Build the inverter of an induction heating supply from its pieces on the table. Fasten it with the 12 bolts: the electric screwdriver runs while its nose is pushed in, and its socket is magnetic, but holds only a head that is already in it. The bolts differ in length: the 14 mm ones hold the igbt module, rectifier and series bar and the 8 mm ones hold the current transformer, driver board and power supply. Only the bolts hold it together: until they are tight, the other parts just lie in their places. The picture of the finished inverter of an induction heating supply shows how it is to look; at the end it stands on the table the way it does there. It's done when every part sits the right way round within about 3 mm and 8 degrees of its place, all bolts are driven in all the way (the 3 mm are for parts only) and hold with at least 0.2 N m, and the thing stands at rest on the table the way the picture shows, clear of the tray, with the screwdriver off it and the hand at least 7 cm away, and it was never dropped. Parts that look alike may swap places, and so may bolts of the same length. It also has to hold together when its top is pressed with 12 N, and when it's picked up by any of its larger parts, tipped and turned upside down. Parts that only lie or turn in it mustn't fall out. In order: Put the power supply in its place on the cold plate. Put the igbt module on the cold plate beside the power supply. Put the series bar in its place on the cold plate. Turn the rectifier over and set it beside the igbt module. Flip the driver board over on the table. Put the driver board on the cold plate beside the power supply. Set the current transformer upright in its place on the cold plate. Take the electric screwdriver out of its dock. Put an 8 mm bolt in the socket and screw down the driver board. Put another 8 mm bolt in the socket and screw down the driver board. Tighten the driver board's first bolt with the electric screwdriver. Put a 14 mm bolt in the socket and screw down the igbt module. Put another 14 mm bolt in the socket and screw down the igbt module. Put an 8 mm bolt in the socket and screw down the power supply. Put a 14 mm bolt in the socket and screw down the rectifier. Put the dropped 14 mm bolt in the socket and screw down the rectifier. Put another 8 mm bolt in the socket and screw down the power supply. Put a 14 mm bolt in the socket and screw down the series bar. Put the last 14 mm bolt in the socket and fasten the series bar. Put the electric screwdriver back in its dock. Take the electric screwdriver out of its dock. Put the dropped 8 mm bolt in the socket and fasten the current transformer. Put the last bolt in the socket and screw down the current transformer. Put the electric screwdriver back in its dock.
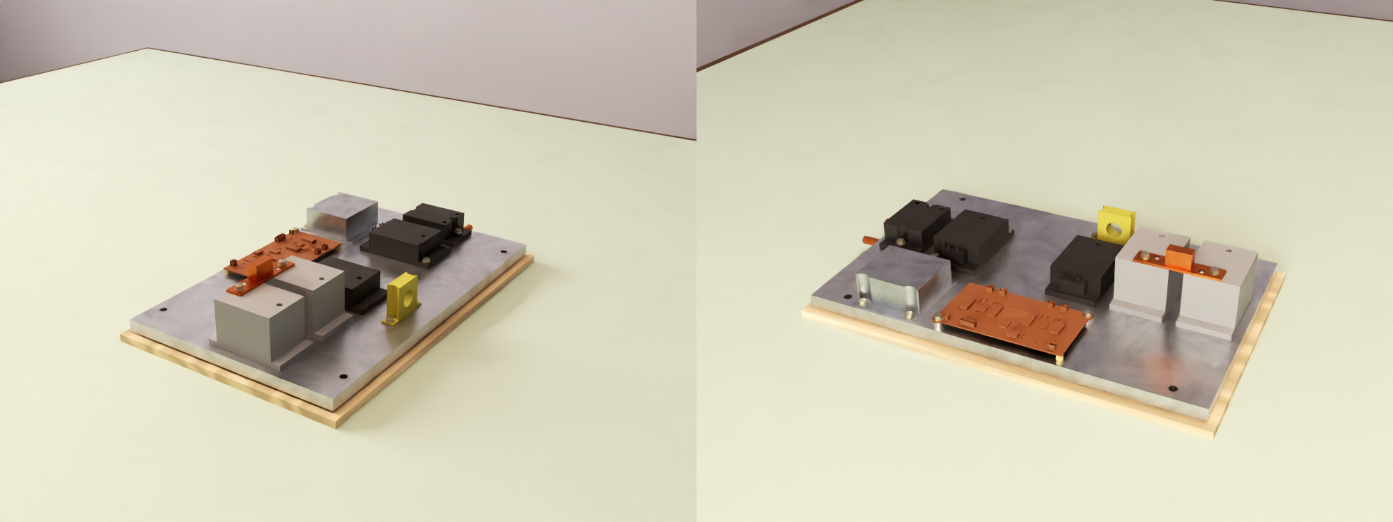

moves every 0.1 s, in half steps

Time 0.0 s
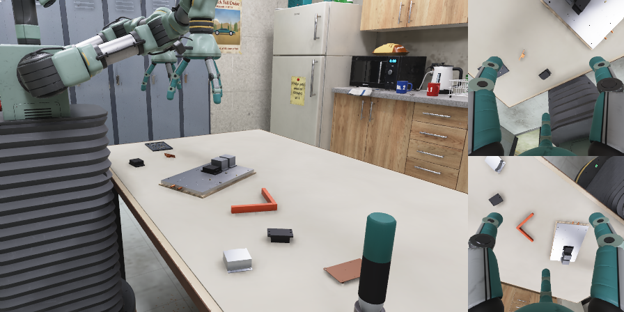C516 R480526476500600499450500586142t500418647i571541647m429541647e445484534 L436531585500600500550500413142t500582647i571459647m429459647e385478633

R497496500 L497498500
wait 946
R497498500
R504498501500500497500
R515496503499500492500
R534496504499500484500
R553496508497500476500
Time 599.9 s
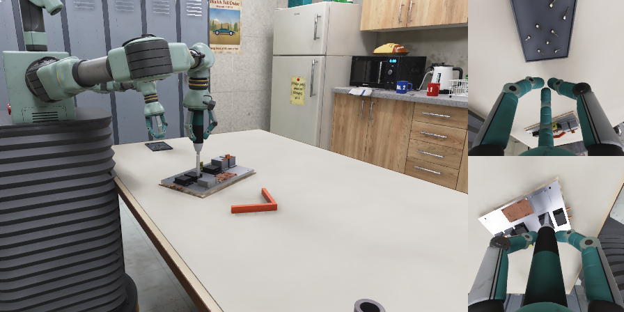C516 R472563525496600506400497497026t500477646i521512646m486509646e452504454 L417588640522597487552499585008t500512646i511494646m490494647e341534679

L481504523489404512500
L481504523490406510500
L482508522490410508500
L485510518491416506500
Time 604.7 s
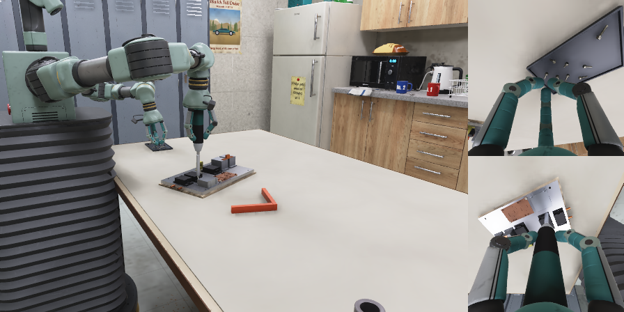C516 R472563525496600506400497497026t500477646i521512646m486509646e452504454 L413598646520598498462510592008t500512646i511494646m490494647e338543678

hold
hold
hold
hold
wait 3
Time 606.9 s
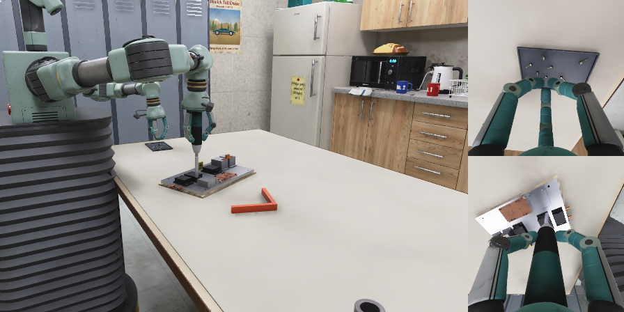C516 R470565525496600506400496497026t500477646i521512646m486509646e452505454 L412594657510600499410509542008t500512646i511494646m490494647e339543678

L496482548495406514500
L495490545498412513500
L495500538499424512500
L495512531499440509500
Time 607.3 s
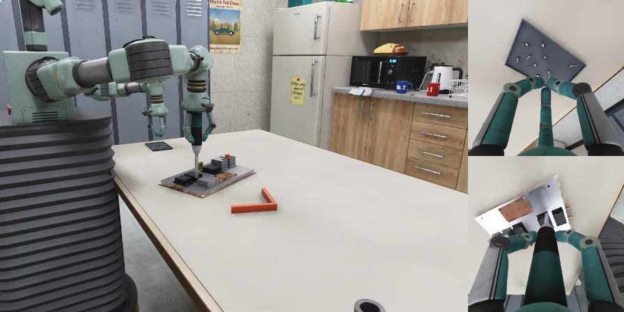C516 R470565525496600506400496497026t500477646i521512646m486509646e452505454 L412592665503600500400503494008t500512646i511494646m490494647e341542677

L493522520501458506500
L495526514500474503500
L495524507502486501500
L498518503
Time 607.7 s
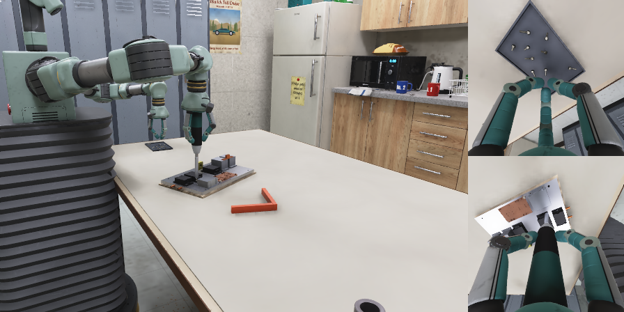C516 R470565525496600506400496497026t500477646i521512646m486509646e452505454 L411596667500600500403500475008t500512646i511494646m490494647e341545676

L497512500500498500500
L498504499
hold
hold
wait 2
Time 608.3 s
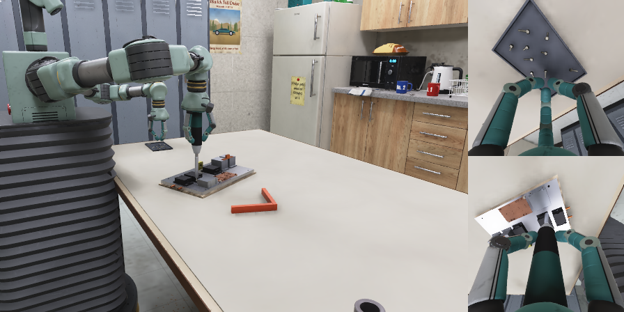C516 R470565525496600506400497497026t500477646i521512646m486509646e452505454 L411598668500600500403500474008t500512646i511494646m490494647e341546676

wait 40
L498500499
R498498499i464478471 L498504499500502500500
R497500500 L498510499500504500500
R497502500 L498518499500506500500
R496502499 L498522499
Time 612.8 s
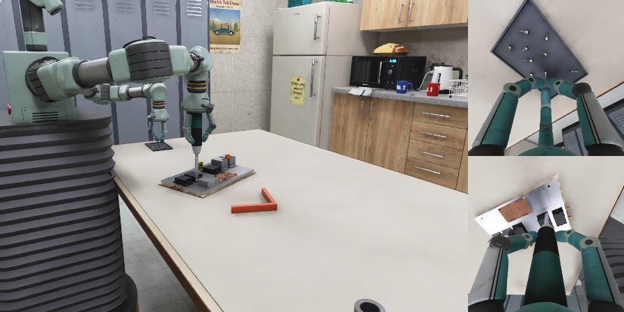C516 R470566525496600506400496497026t500477646i521512646m486509646e452505454 L411599667500600500403500475008t500512646i511494646m490494647e341546676

R496502499 L498522499
L500520500
R498500499 L499514502
hold
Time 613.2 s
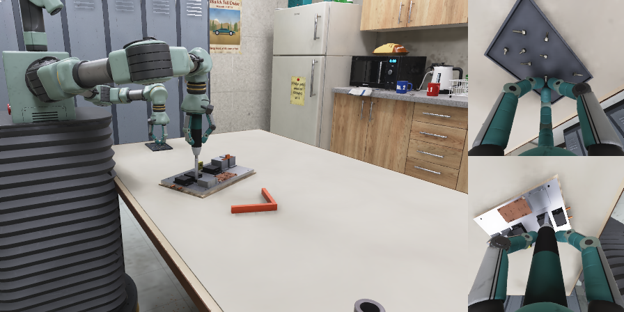C516 R470566525496600506400497497026t500477646i521512646m486509646e452505454 L411603667500600500403500477008t500512646i511494646m490494647e341548675

R498500499 L497502500
hold
hold
hold
hold
hold
hold
Lt500501501
hold
hold
Lm499500500
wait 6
Lt500502500
hold
Rm534480470 Lt500502501
Ri465477471 Lt500502501
hold
hold
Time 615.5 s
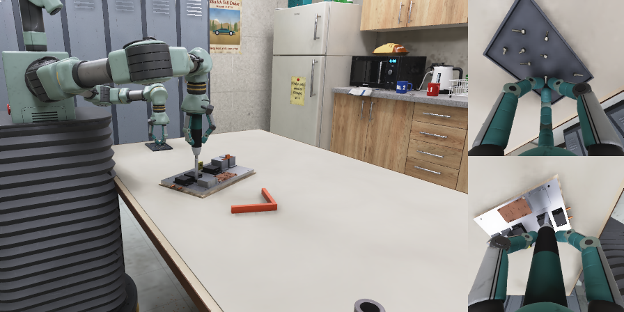C516 R470566525496600506400497497026t500477646i521512646m486509646e452506454 L411603668500600500403500477008t500512646i510494646m489494646e341548675

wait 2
R497498500 Lt500498501i498501500m502501500
R497496500 Lt500496500i496502500m504502500
R498492499 Lt500495500
L498502499t500494500i496502500m504502500
L498496499i496502500m504502500
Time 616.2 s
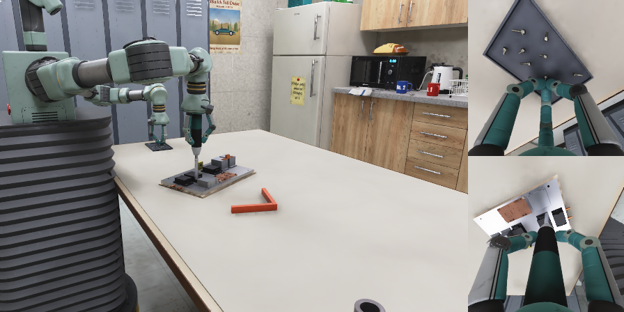C516 R470566525496600506400496497026t500477646i521512646m486509646e452505454 L411603668500600500403500476001t500508647i507496647m492496647e341548675

Lt500495497i493504496m507504496
R497496500 Lt500482488i477513483m523513483
Lt500471479i466520468m534520468
R497498500 L498502499t500469477i464521463m536521463
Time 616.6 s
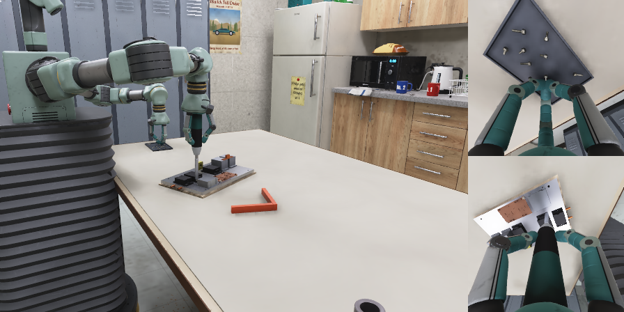C516 R470566525496600506400496497026t500477646i521512646m486509646e452505454 L411603668499600500403500477000t500506646i505496646m494497646e341548675

R497498500 L498498499
R497500500 L498490499t500470477
L498474499
L497472500
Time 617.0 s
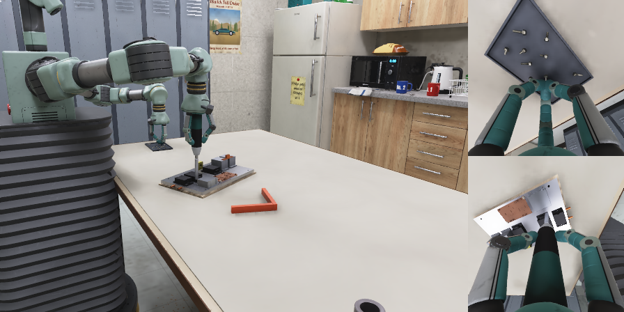C516 R470566525496600506400497497026t500477646i521512646m486509646e452505454 L411602667500600500403500477000t500505646i505496646m495497646e341548675

L497472500
L497478500
L498484499
hold
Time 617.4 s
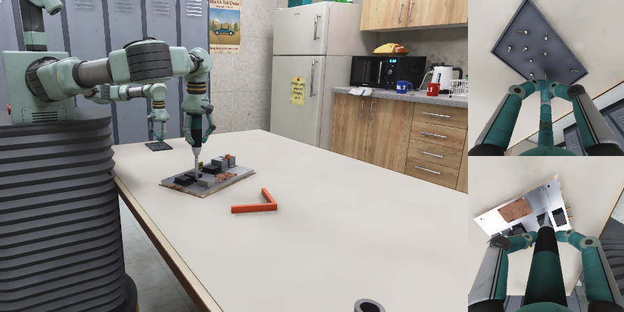C516 R470566525496600506400497497026t500477646i521512646m486509646e452505454 L411599668500600500403500477000t500505646i505496646m495497646e341546676

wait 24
Rm533479470
hold
hold
hold
hold
hold
hold
hold
hold
hold
hold
hold
hold
hold
hold
hold
hold
Rt501529484
Rt501529484
Rt501529484m534480470
Rt501529484
Rt501529484
Rt501529484
Rt501529484
Rt501529484
Rt501529484
Rt501529484
Rt501529484
Rt501529484
Rt501529484
R498496499t501529484 Lt500476483i470518472m530518472
R498492499t501529484 L498496499t500490493i486509489m514509489
Lt500504500i502500499m498499499
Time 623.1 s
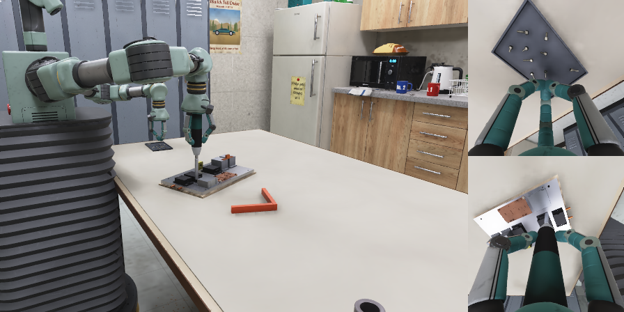C516 R470566525496600506400497497026t500477646i521512646m486508646e452505454 L411598667500600500403500477000t500506646i505497646m495497646e341546676

R498492499 Lt500506501i505497501m495497501
L498496499
R498494499 L497494500i503498501
R497496500
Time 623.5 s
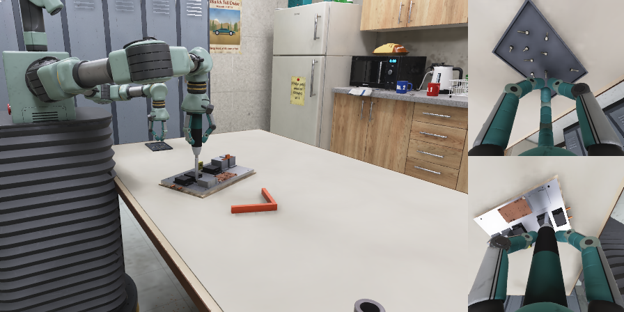C516 R470566525496600506400496497026t500477646i521512646m486508646e452505454 L411598667500600500403500477007t500511647i510494647m490494647e341545676

R498498499
R498500499
L498498499
hold
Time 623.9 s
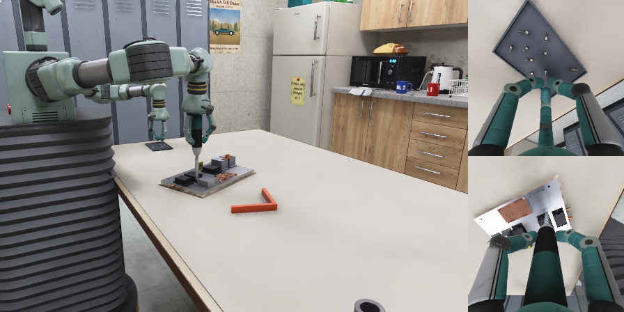C516 R470566525496600506400497497026t500477646i521512646m486508646e452506454 L411598667500600500403500477007t500511647i510494647m490494647e341545676

hold
hold
Rt501529483
Rt501529483
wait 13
R497498500
hold
hold
hold
Rm533480470
hold
hold
hold
Rt501529483
Rt501529483
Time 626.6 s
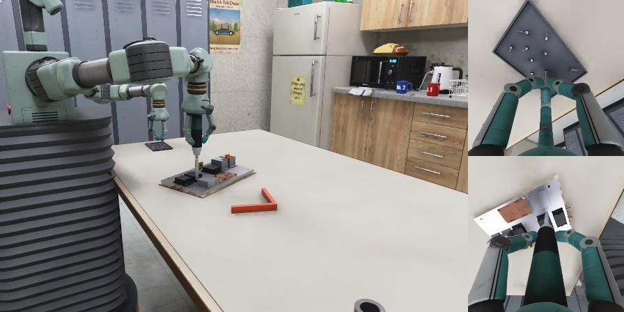C516 R470567525496600506400497497026t500477646i521512646m486508646e452506454 L411598667500600500403500477007t500511647i510494647m490494647e342545676

Rt501529483
Rt501529483
Rt501529483
Rt501529483
Rt501529483
Rt501529483
Rt501529483
Rt501529483
Rt501529483
Rt501529483
Rt501529483
Rt501529483
Rt501529483
Rt501529483
Rt501529483
Rt501529483
Rt501529483
Rt501529483 L498502499
R498500499t501529483 L498508499
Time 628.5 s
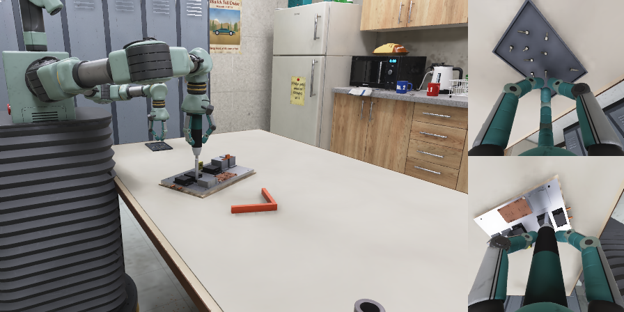C516 R470567525496600506400497497026t500477646i521512646m486508646e452506454 L411598667500600500403500477007t500511647i510494647m490494647e341545676

R498502499t501529483 L498516499
R498504499t501529483 L497522500
Rt501529483 L497524500
R498506499t501529483 L500522500
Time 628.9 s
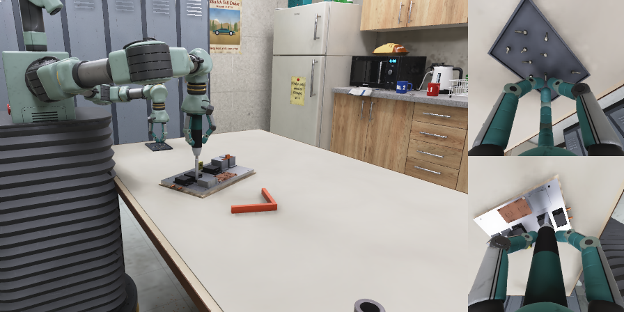C516 R470567525497600506400497497026t500477646i521512646m486508645e452506454 L411601667500600500403500477007t500511647i510494647m490494647e341547676

Rt501529483 L500516500
R496506499t501529483 L498510499
Rt501529483
Rt501529483
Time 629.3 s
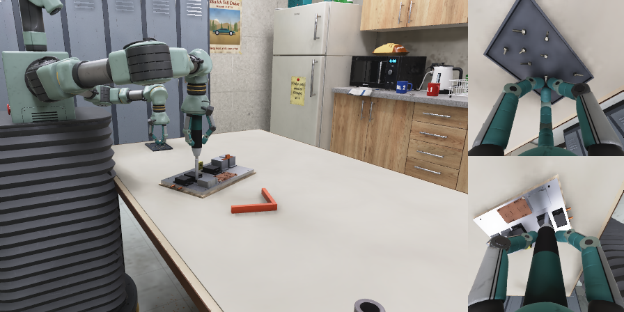C516 R470567525497600506400497497026t500477646i521512646m486508645e452506454 L411603668500600500403500477007t500511647i510494647m490494647e341548675

R498504499t501529483 Lt500501500
Rt501529483
Rt501529483 Lm499500500
Rt501529483 Lt500501500
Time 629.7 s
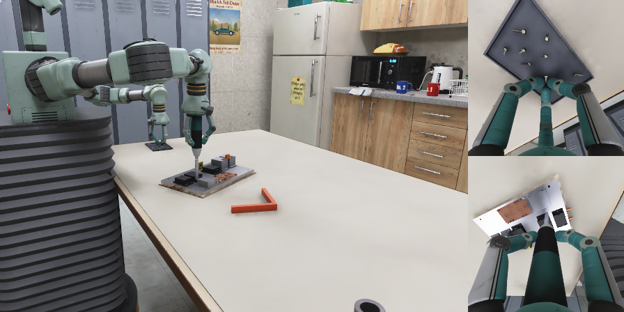C516 R470567525497600506400497497026t500477646i521512646m486508645e452506454 L411603668500600500403500477008t500512647i510494647m490494647e341549675

Rt501529483
Rt501529483
Rt501529483
Rt501529483
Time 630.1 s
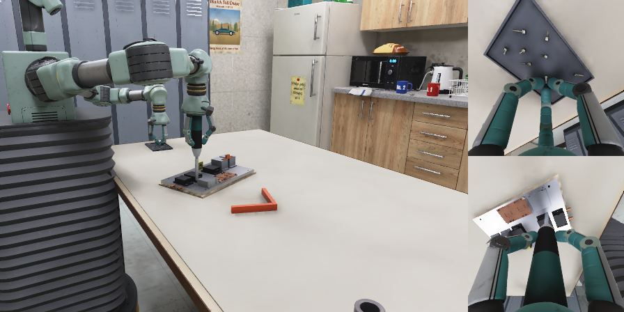C516 R470567525497600506400497497026t500477646i521512646m486508645e452506454 L411603667500600500403500477008t500512646i510494647m490494647e341549675

Rt501529483
Rt501529483 Li501500500
Rt501529483
R498506499t501529483e501496506
